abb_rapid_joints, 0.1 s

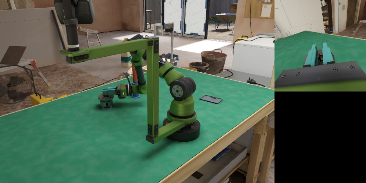R joints -7 54 -25 116 85 121 -20, 486 75 92, 65 76 -3, 76 -65 1, 19. Camera -605 806 596, 69 -62 -37, -67 -74 -3
MoveAbsJ [-7.4,54.0,-24.8,116.3,84.9,120.7,-20.4], vmax, fine, tool0;
g_MoveTo 18.6;

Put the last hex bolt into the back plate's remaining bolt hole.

MoveAbsJ [-7.8,53.1,-25.2,116.6,85.1,120.2,-19.5], vmax, fine, tool0;
g_MoveTo 58.6;
